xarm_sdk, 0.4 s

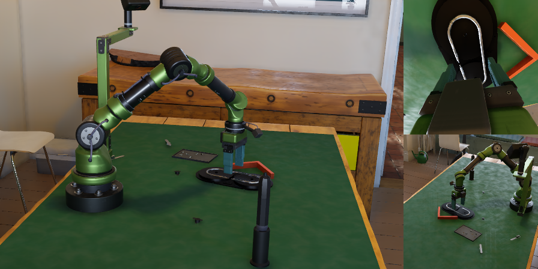R 398 260 809, 1 0 -100, 35 94 0, 78. Camera 495 -1532 1449, -11 95 -29, 99 12 3
arm.set_servo_cartesian([397.6, 259.5, 809.3, -179.9, 0.6, 159.4])
arm.set_gripper_position(709)

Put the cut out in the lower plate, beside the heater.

arm.set_servo_cartesian([361.1, 264.4, 824.6, -179.9, 0.3, 132.8])
